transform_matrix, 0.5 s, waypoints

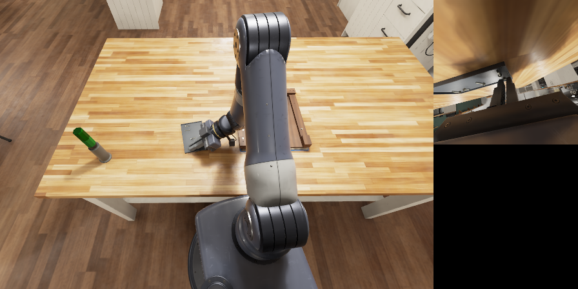R 429 145 781, 2 79 -61, -100 3 1, 6. Base. Camera 7 139 1480, 50 -11 -86, -22 -98 0
matrix: -0.023 -1.000 0.017 0.429 -0.610 0.028 0.792 0.145 -0.792 0.008 -0.610 0.781; gripper: 0.006
base: 0.000 0.000 0.000

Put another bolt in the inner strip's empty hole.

matrix: 0.115 -0.991 0.062 0.439 -0.661 -0.030 0.750 0.108 -0.741 -0.128 -0.659 0.814; gripper: 0.000
